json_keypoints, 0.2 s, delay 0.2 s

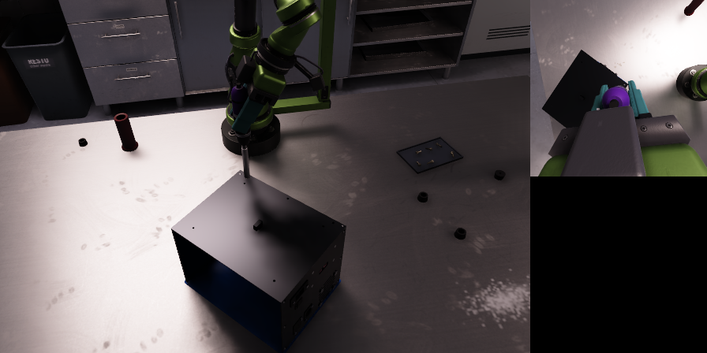R 353 -40 1090, -1 -50 -87, -100 0 1, 34. Camera 1039 -63 1587, -72 7 -69, 13 99 -4
{"arm": {"points": [354.1, 20.0, 1194.1, 380.5, -39.5, 1089.7, 326.1, -39.6, 1090.2]}}

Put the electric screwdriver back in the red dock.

{"arm": {"points": [345.0, -2.4, 1222.6, 363.5, -62.9, 1118.1, 318.9, -60.6, 1118.5]}}
